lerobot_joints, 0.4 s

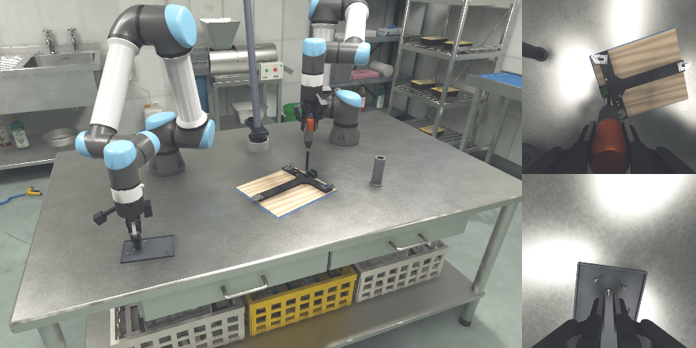R joints -32 18 120 138 90 -121, 552 -565 35, 0 0 -100, -100 1 0, 11. L joints 33 -9 118 110 90 34, 330 83 220, 2 0 -100, 0 -100 0, 35. Camera 1451 -522 700, -82 31 -48, 35 94 0
{"right_j1.pos": -31.5, "right_j2.pos": 18.3, "right_j3.pos": 119.7, "right_j4.pos": 138.1, "right_j5.pos": 89.9, "right_j6.pos": -121.2, "right_grip.pos": 13, "left_j1.pos": 33.5, "left_j2.pos": -8.9, "left_j3.pos": 117.6, "left_j4.pos": 110.0, "left_j5.pos": 90.4, "left_j6.pos": 33.6, "left_grip.pos": 41}

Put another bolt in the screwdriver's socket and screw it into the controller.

{"right_j1.pos": -31.5, "right_j2.pos": 19.1, "right_j3.pos": 119.9, "right_j4.pos": 138.9, "right_j5.pos": 89.9, "right_j6.pos": -121.0, "right_grip.pos": 16, "left_j1.pos": 33.5, "left_j2.pos": -8.8, "left_j3.pos": 118.0, "left_j4.pos": 110.6, "left_j5.pos": 90.4, "left_j6.pos": 33.6, "left_grip.pos": 0}
